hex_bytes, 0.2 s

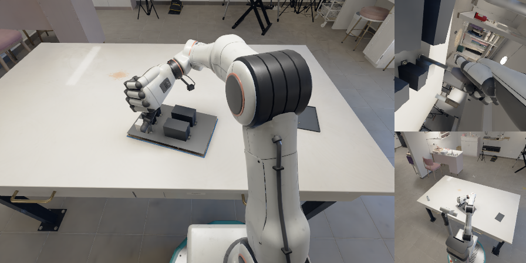R -250 432 486, -95 30 6, -5 5 -100, 0, tips 92 135 113, 30 46 96, 8 45 81, -17 45 72, -41 60 63. Base. Head 0 50. Camera 592, 0 77 64, 100 0 0

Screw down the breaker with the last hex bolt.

7A67FB7D6800800800FFF800800800800800800800800800800800800800800800800800800800800
